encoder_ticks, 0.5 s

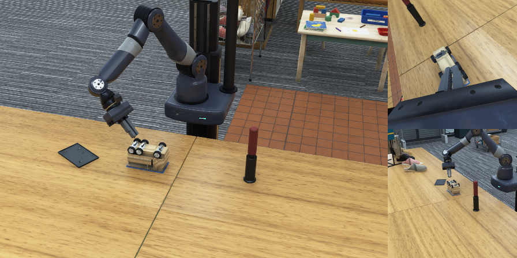R joints 27 47 74 47 76 -119, 571 -81 141, 20 69 -70, 96 -29 -1, 6. Torso joints 430. Base. Camera 2003 548 1120, -82 -23 -53, -27 96 1
2354,2584,2885,2582,2908,695,6,430,0,0,2048

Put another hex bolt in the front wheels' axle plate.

2295,2680,2867,2692,3065,539,0,430,0,0,2048
